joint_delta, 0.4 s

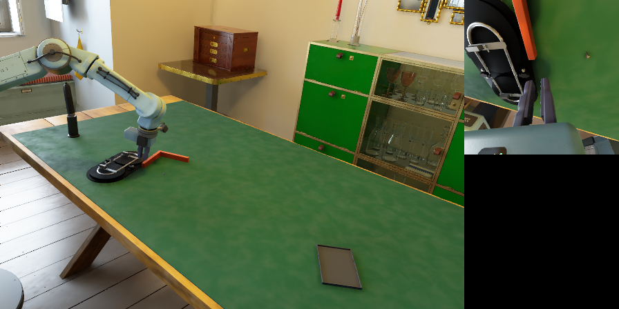R joints 21 64 -29 64 12 80 77, 594 -347 65, -4 16 -99, 44 -88 -16, 11. Torso joints 493. Base. Camera -98 -1344 640, 69 59 -42, 67 -73 8

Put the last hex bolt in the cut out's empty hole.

R591493586492593431373500 B500500500
